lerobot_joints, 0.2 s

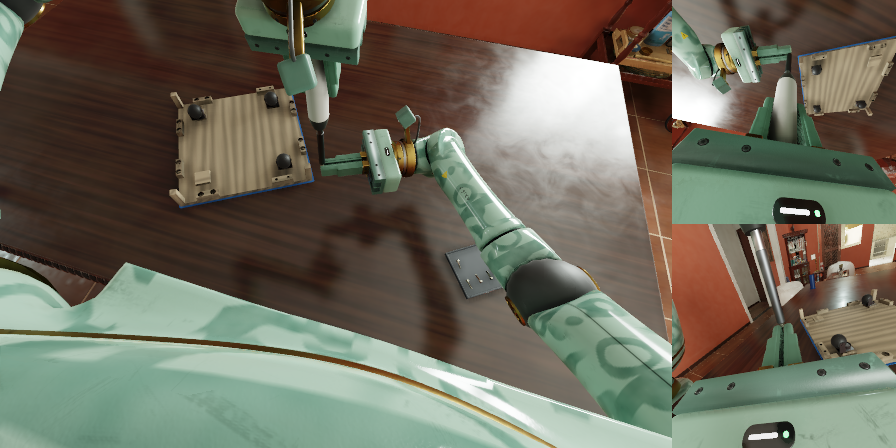R joints 48 -2 -45 51 146 -97 112, 438 126 898, -42 91 -1, 91 42 -1, 3. L joints 99 37 -74 124 128 -130 137, 438 134 1071, 31 3 -95, -9 100 0, 30. Torso joints 309. Base. Camera 137 18 1324, 42 13 -90, 29 -96 0
{"right_j1.pos": 47.8, "right_j2.pos": -1.6, "right_j3.pos": -45.0, "right_j4.pos": 50.9, "right_j5.pos": 146.2, "right_j6.pos": -96.5, "right_j7.pos": 112.3, "right_grip.pos": 2, "left_j1.pos": 98.8, "left_j2.pos": 36.9, "left_j3.pos": -74.2, "left_j4.pos": 124.4, "left_j5.pos": 128.2, "left_j6.pos": -130.3, "left_j7.pos": 136.6, "left_grip.pos": 27, "t1.pos": 309.5, "forward.pos": 0.0, "left.pos": 0.0, "turn_left.pos": 0.0}

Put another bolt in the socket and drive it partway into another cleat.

{"right_j1.pos": 47.8, "right_j2.pos": -1.5, "right_j3.pos": -45.0, "right_j4.pos": 51.1, "right_j5.pos": 146.2, "right_j6.pos": -96.5, "right_j7.pos": 112.4, "right_grip.pos": 5, "left_j1.pos": 98.3, "left_j2.pos": 36.9, "left_j3.pos": -74.4, "left_j4.pos": 124.7, "left_j5.pos": 127.6, "left_j6.pos": -130.0, "left_j7.pos": 136.6, "left_grip.pos": 0, "t1.pos": 309.6, "forward.pos": 0.0, "left.pos": 0.0, "turn_left.pos": 0.0}
